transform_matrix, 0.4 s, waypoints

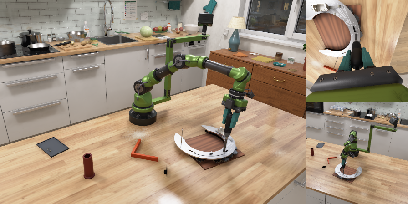R 543 84 200, 0 -16 -99, 100 1 0, 31. Camera 1101 -796 747, -71 56 -42, 61 79 3
matrix: -0.006 1.000 0.000 0.543 0.988 0.006 -0.156 0.084 -0.156 -0.001 -0.988 0.200; gripper: 0.031

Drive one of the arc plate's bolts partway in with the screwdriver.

matrix: -0.006 1.000 -0.001 0.545 0.988 0.006 -0.157 0.085 -0.157 -0.002 -0.988 0.200; gripper: 0.000
